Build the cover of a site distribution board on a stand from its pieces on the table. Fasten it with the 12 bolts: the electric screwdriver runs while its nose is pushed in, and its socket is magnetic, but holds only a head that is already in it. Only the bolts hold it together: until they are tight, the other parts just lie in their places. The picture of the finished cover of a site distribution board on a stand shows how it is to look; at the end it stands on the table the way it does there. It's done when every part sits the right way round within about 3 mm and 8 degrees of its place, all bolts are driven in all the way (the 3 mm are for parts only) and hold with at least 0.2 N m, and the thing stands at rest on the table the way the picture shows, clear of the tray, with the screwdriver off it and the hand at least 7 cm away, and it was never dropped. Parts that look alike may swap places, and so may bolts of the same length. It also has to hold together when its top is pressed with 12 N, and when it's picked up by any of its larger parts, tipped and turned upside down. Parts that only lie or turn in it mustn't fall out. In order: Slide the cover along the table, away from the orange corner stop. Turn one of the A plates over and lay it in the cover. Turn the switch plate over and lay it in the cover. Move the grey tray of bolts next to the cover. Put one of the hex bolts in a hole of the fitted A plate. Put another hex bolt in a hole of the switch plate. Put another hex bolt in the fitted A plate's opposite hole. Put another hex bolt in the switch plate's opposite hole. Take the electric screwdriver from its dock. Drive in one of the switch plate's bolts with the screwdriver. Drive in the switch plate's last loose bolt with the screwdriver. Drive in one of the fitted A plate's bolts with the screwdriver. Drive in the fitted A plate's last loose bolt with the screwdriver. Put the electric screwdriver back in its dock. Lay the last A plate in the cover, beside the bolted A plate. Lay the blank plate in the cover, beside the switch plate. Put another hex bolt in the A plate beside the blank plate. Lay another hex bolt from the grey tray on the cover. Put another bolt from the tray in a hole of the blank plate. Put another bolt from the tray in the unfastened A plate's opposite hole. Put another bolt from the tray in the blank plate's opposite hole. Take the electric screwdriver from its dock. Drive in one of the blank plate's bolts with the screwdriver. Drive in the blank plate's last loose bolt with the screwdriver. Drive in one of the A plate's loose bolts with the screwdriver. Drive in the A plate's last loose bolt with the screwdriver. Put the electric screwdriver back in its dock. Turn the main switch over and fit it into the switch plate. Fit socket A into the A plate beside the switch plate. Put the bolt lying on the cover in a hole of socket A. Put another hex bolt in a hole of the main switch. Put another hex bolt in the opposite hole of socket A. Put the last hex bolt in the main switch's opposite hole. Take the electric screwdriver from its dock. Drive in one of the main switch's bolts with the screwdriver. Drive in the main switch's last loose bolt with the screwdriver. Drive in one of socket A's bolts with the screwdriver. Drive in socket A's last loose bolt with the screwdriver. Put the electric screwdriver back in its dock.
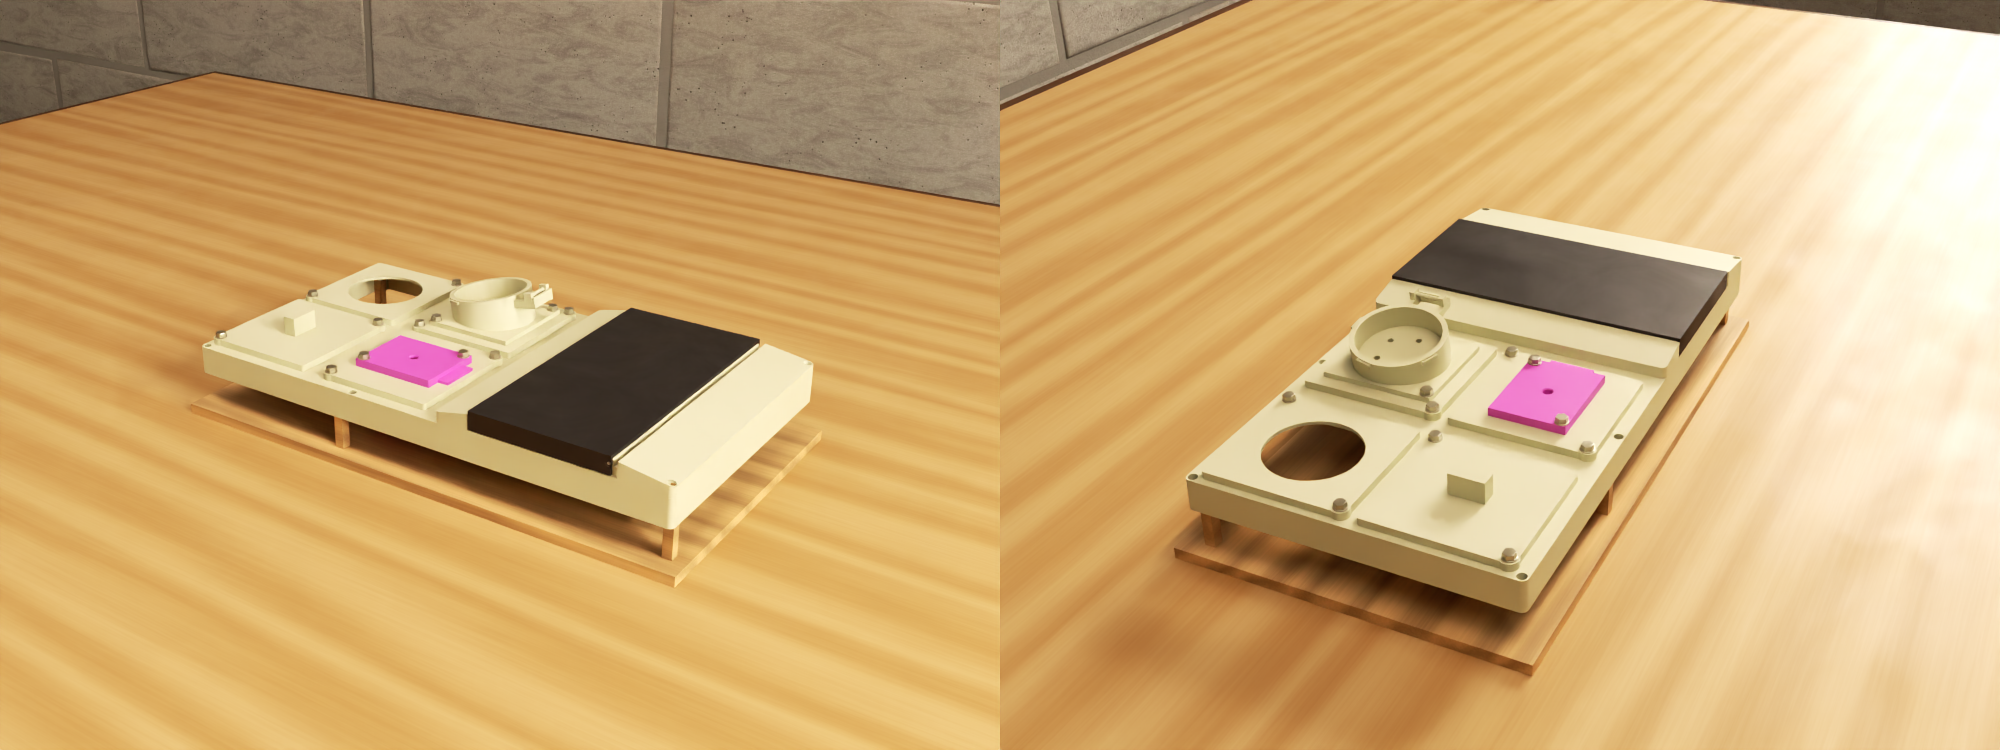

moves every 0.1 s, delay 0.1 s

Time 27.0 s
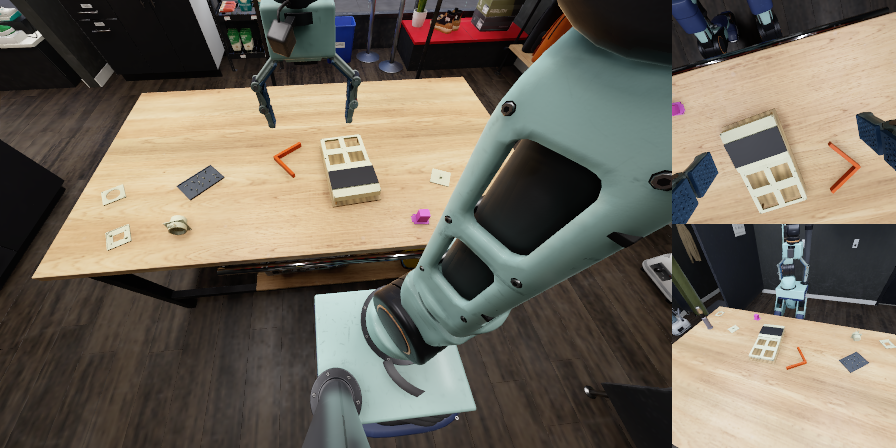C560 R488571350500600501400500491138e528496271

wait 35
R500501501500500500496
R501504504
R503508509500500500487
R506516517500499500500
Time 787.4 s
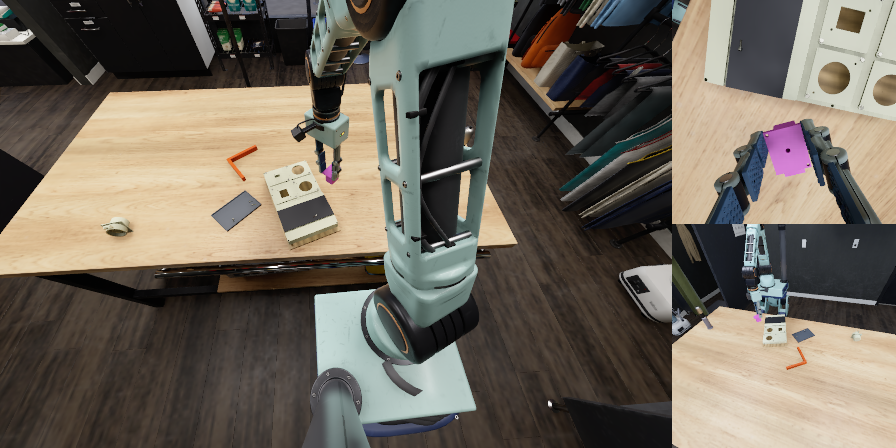C560 R495627372501600500419500558039e514506302

R487500499500468500500
R487499499500468500500
R486499499500468500500
R486499499500468500500
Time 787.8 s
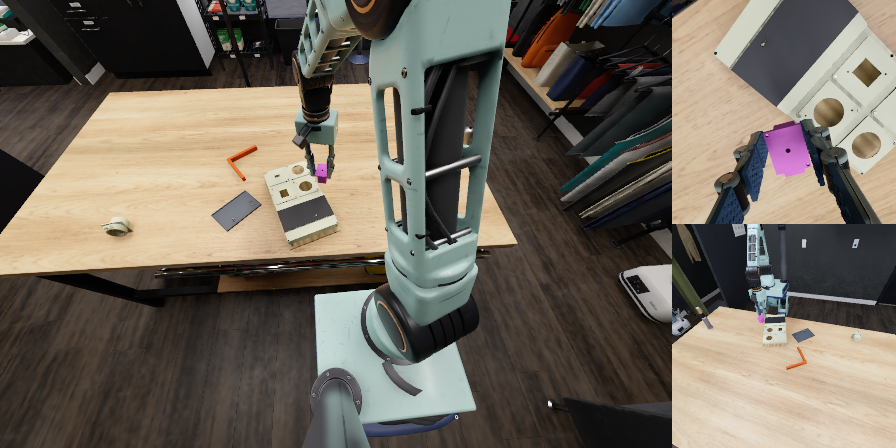C560 R489627371501600501402500519039e515506303

R486500499500468500500
R486501498500468500500
R486501499500468500500
R487501499500468501500
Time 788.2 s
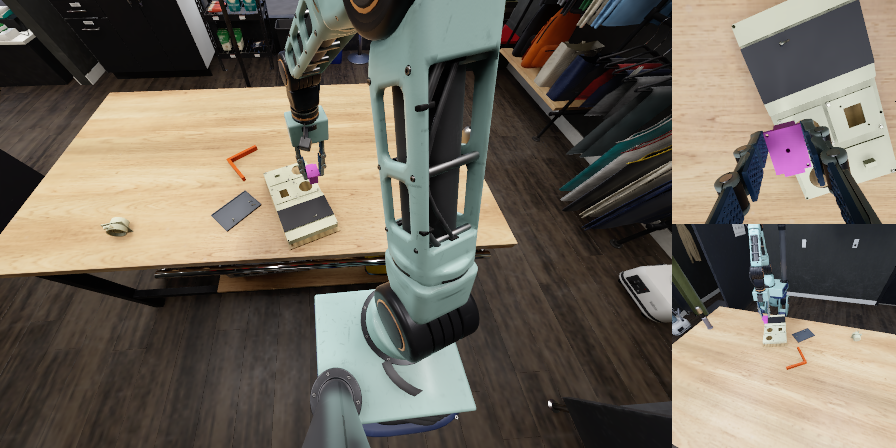C560 R482627370500600501406501465039e515507305

R487503498500468500500
R486504497500468500500
R486504497500469500500
R486503497500468500500
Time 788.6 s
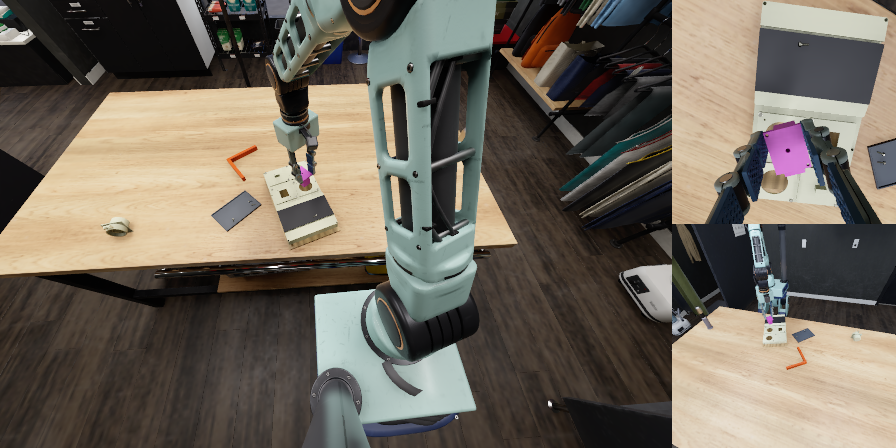C560 R476628369500600501434500425039e515509307

R486502497500467500500
R487501497500468500500
R487499497500469501500
R486498497500468501500
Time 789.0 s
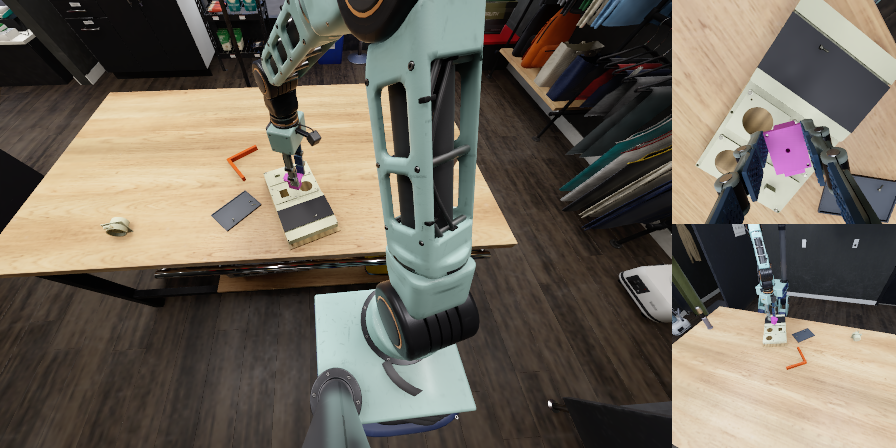C560 R471629368500600500472500404039e515510310

R487498497500468500500e497503503
R490499499501468499500
R492500501502469499500
R494501503502469500500
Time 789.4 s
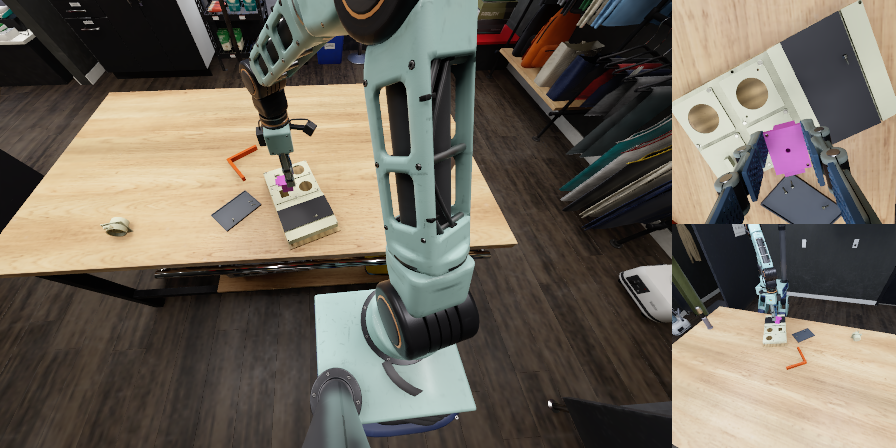C560 R465629366500600500526500403039e515511311

R494501504502469500500
R494501505502469500500
R494501505502469500500
R494502504502469500500
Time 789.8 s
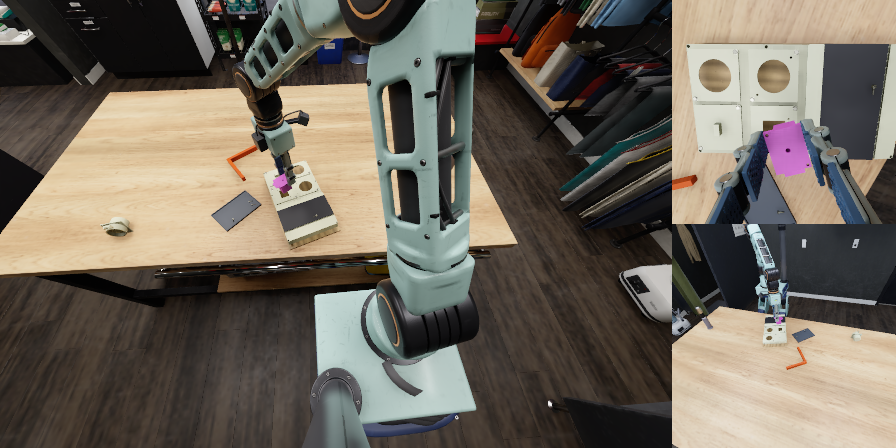C560 R463629368500600503563502422039e516512314

R494502503502469501500
R494502504502468501500
R495501505502468501500
R494501504502469501500
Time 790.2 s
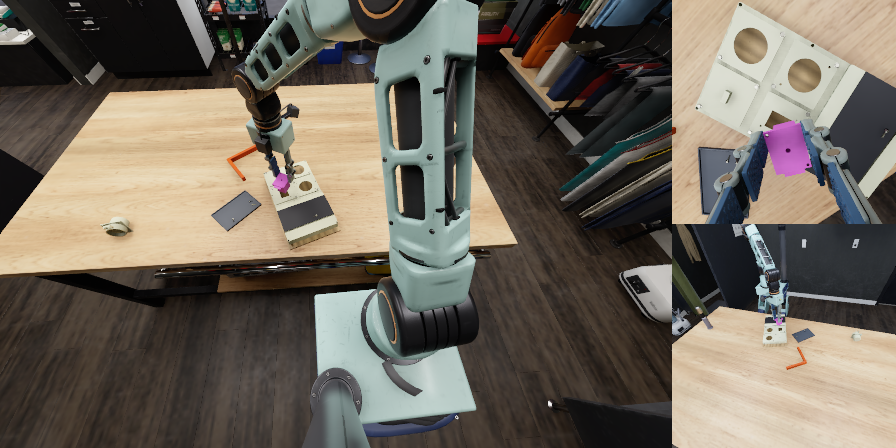C560 R460630370497600505594505466039e518514317

R494502504502469502500
R495502504502470502500
R495503504501471502500
R495505503501476501500
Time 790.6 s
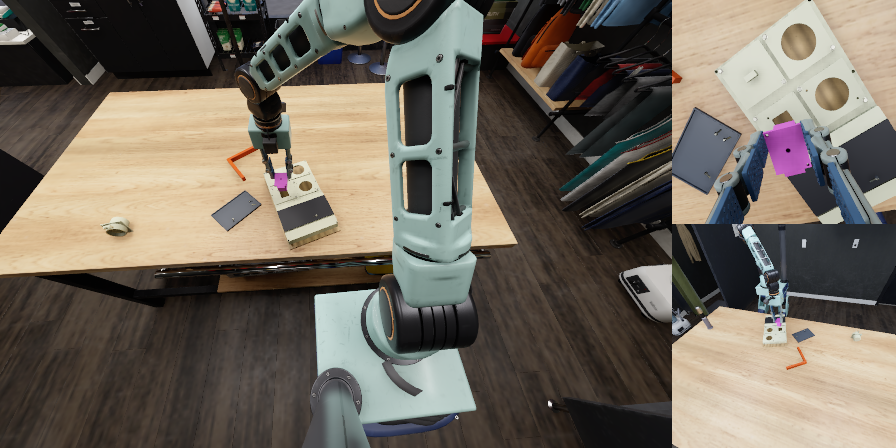C560 R458631372492600505599507512039e523516321

R497509503501483501500
R498512502500491501500
R499514501500497501500
R499512500500499500500
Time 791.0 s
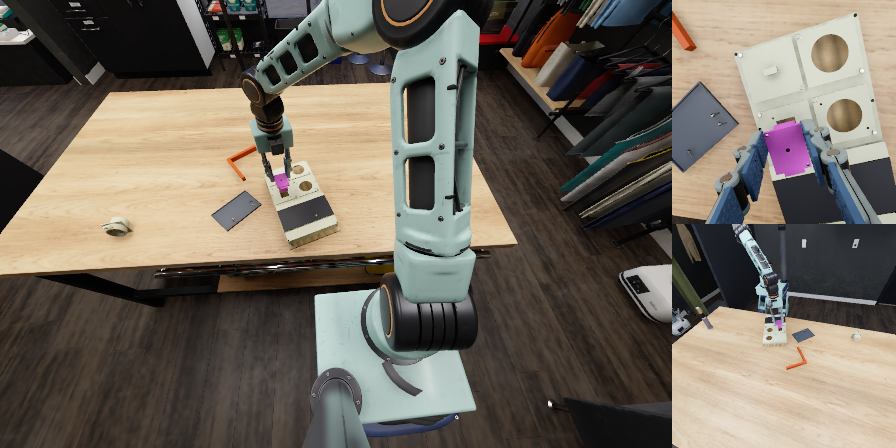C560 R456634373490599504592508538039e525520325

R500508499
R500505500
hold
hold
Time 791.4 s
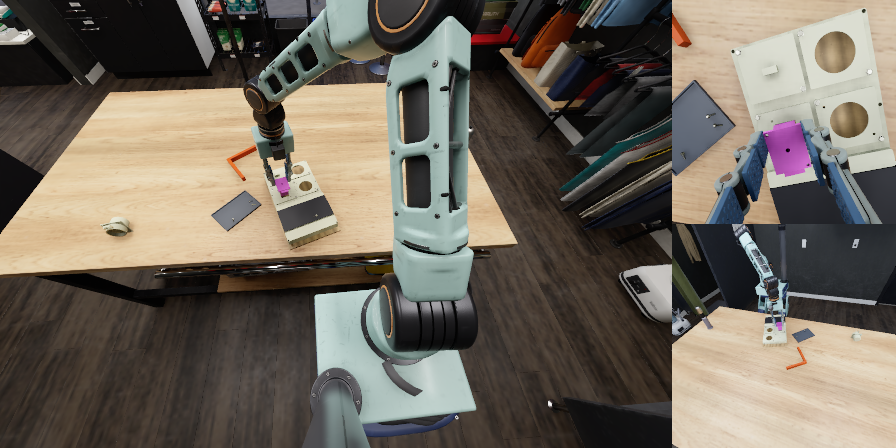C560 R456638373489599503591508540039e524522327

hold
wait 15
R499502500
R498503499500500501500
R499503500
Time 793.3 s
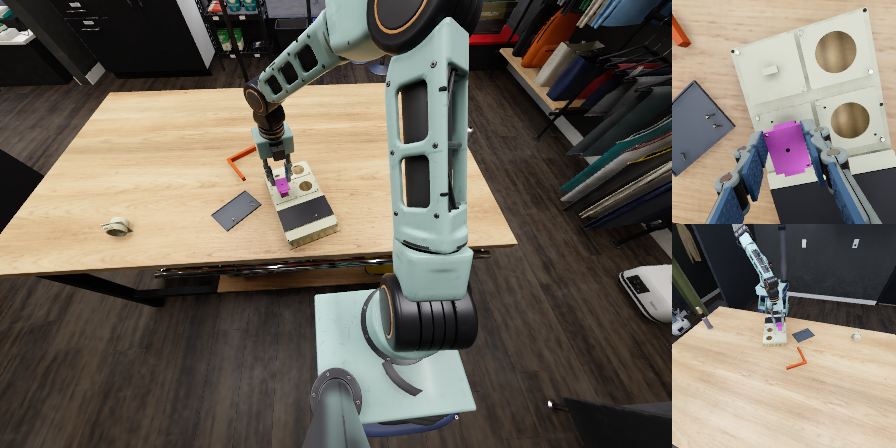C560 R456639373489599503591508539039e524522327

R500502500
R500502500
R500502500
R500502500
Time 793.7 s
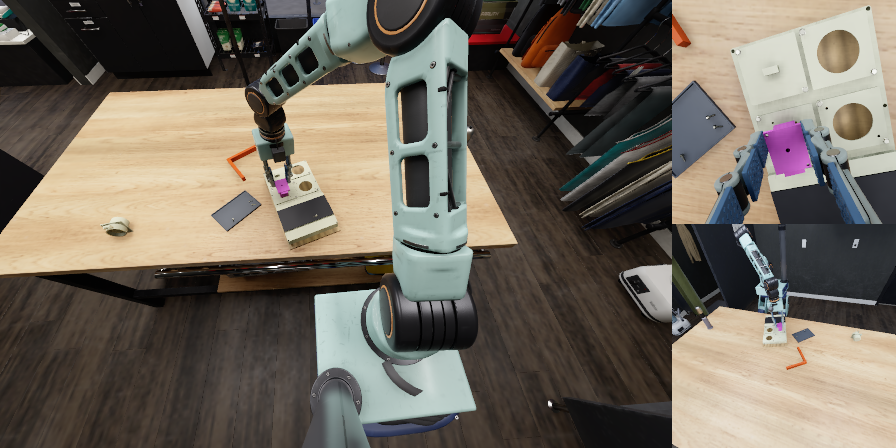C560 R456640373488599503591509539039e524523328

R500500500
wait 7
R500501500
R500501501
R500502500
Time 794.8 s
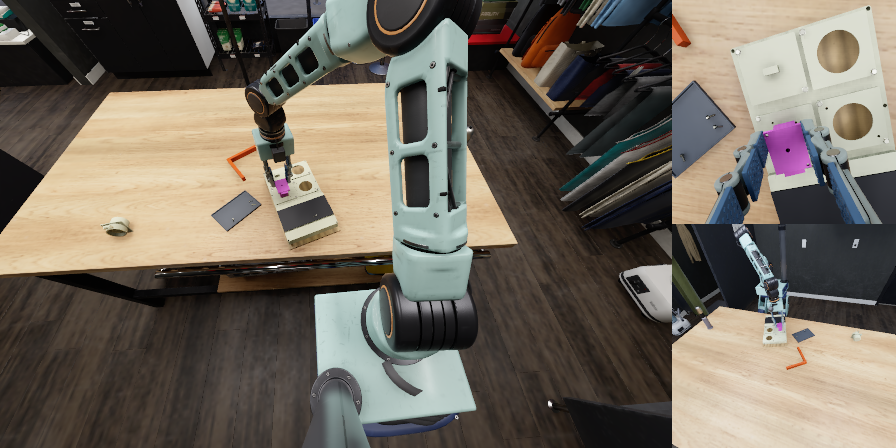C560 R456640373488599503591509539039e524523328

R501502500501500500500
hold
R502502499
R503502499
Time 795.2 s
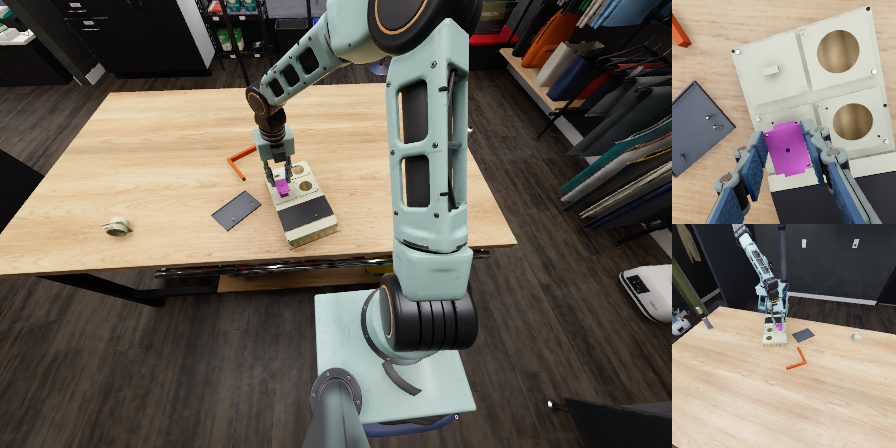C560 R456640373488599504591510540039e524522328

R503502499
R502502499
R502501500
R501500500499500498500
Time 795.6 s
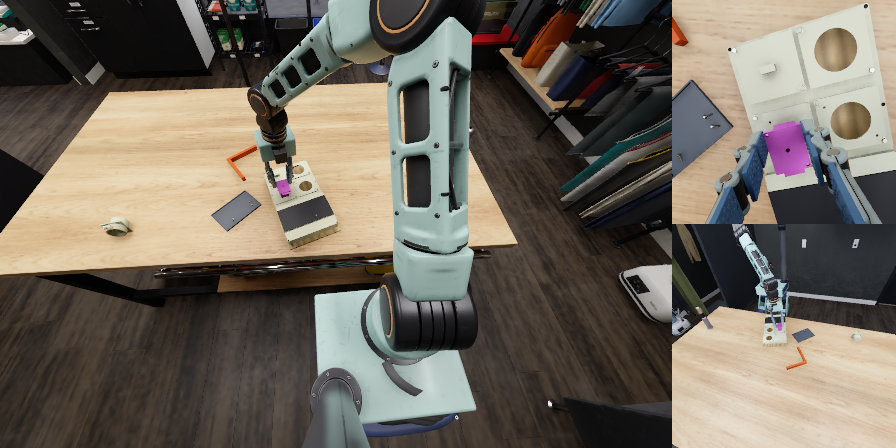C560 R457641373488599504591509540039e525522327

R500500501499500497500
R499501501499500496500
R499501501499500496500
R499501501499500496500
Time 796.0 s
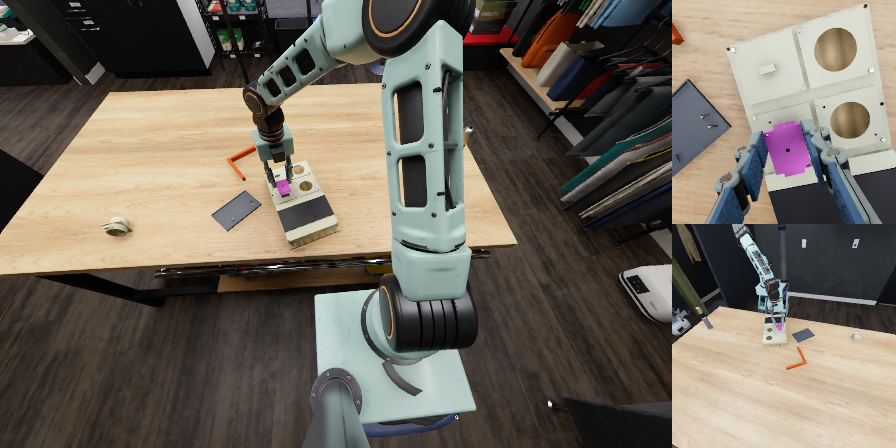C560 R456641373492600502592506539039e523523328

R499501501499500497500
R499501501499500497500
R499501501499500497500
R499501501499500497500
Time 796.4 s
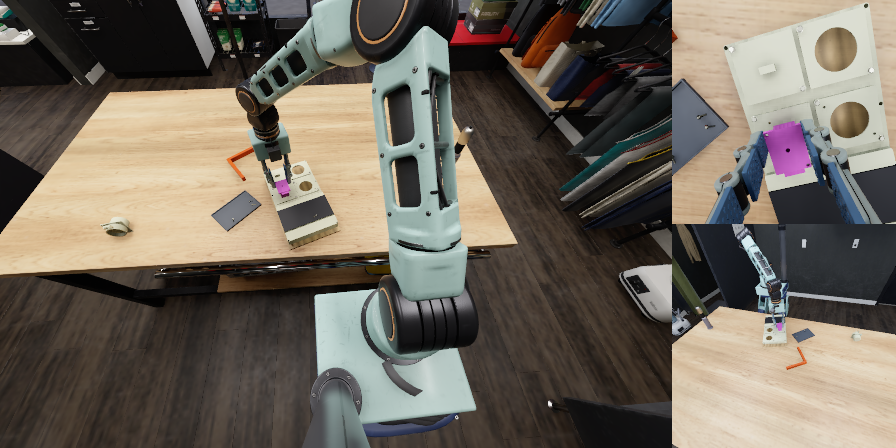C560 R456641373496600501592503539039e520525329

R499501501499500497500
R499501501
R499502501
hold
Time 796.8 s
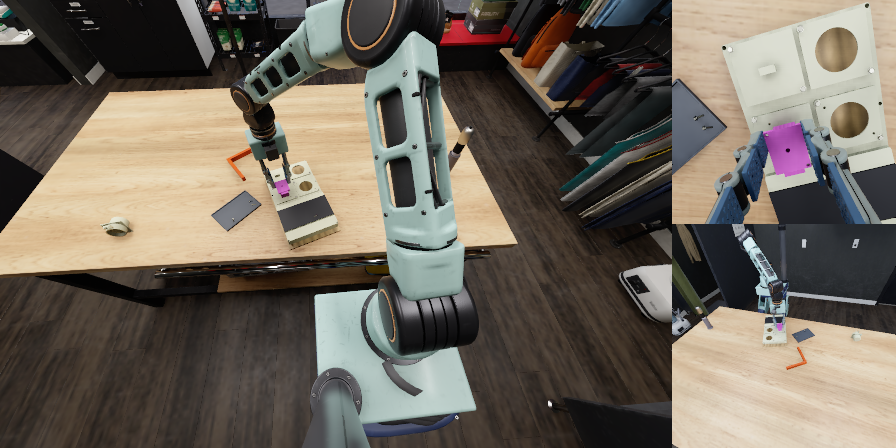C560 R455642373500600499592500539039e517527330

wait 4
R499501501
R499503501
R499505501
R499505501
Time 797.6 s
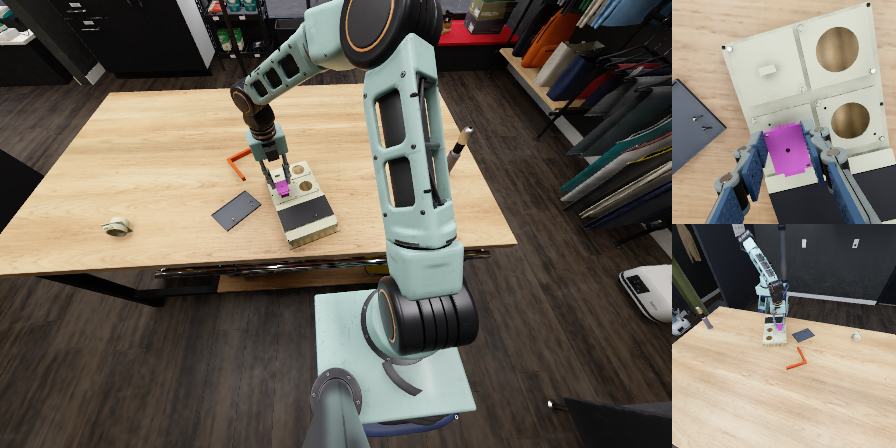C560 R455642374500600499592500539039e517528331

R500506501
R500506501
R499506500
R499506500
